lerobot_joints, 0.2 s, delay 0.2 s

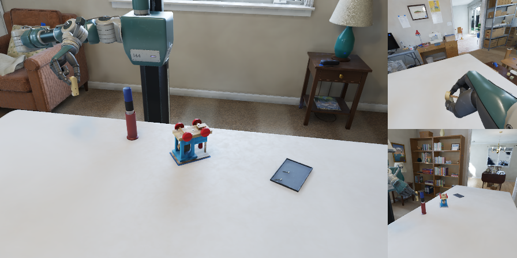R joints 78 66 -65 139 45 -78 122, 503 -125 262, 44 55 -70, 82 -58 6, 7, tips 15 30 124, 16 60 126, 7 45 63, -10 43 56, -22 42 51. Torso joints 592. Base. Camera 1415 429 662, -85 -12 -51, -15 99 1
{"j1.pos": 78.0, "j2.pos": 66.0, "j3.pos": -64.7, "j4.pos": 139.1, "j5.pos": 44.8, "j6.pos": -77.8, "j7.pos": 122.0, "grip.pos": 8, "thumb_x.pos": 15.2, "thumb_y.pos": 30.5, "thumb_z.pos": 123.7, "index_x.pos": 15.5, "index_y.pos": 60.1, "index_z.pos": 125.7, "middle_x.pos": 6.8, "middle_y.pos": 45.3, "middle_z.pos": 63.0, "ring_x.pos": -9.7, "ring_y.pos": 42.9, "ring_z.pos": 55.9, "little_x.pos": -21.5, "little_y.pos": 41.6, "little_z.pos": 51.0, "t1.pos": 592.5, "forward.pos": 0.0, "left.pos": 0.0, "turn_left.pos": 0.0}

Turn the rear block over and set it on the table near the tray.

{"j1.pos": 78.0, "j2.pos": 66.1, "j3.pos": -64.7, "j4.pos": 139.1, "j5.pos": 44.8, "j6.pos": -77.8, "j7.pos": 122.0, "grip.pos": 0, "thumb_x.pos": 16.0, "thumb_y.pos": 41.7, "thumb_z.pos": 120.4, "index_x.pos": 17.8, "index_y.pos": 49.0, "index_z.pos": 121.7, "middle_x.pos": 6.8, "middle_y.pos": 45.4, "middle_z.pos": 63.1, "ring_x.pos": -9.8, "ring_y.pos": 43.2, "ring_z.pos": 55.7, "little_x.pos": -20.9, "little_y.pos": 40.8, "little_z.pos": 51.7, "t1.pos": 592.5, "forward.pos": -13.9, "left.pos": 97.9, "turn_left.pos": 0.1}
